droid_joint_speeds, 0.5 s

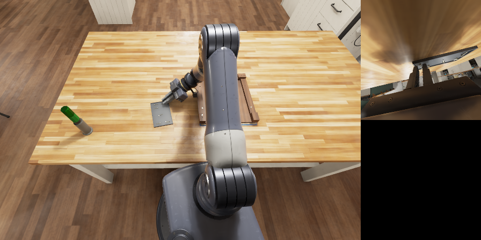R joints 8 66 75 55 69 41, 547 101 782, -7 79 -61, -100 -9 0, 12. Torso joints 471. Base. Camera 8 139 1480, 50 -11 -86, -22 -98 0

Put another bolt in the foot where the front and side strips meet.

[0.00, -0.01, 0.02, 0.00, -0.01, -0.01, 0.85, 0.000, 0.000, 0.000, 0.000]
